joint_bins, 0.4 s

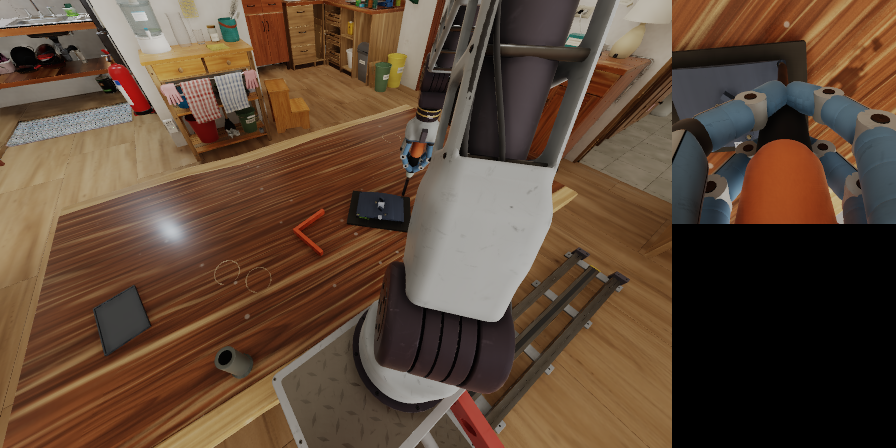R joints 48 29 106 -1 44 91, 648 -394 929, -1 -1 -100, -74 -68 1, 0, tips 20 -4 145, 18 8 146, -18 7 145, -18 -6 146. Torso joints 388. Base. Head -34 50. Camera 284 147 1354, 53 -36 -77, -56 -83 0

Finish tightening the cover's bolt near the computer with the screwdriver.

129 127 129 128 129 127 0 128 128 128 128 128 128 128 128 128 128 128 128 122 128 128 128 128 128
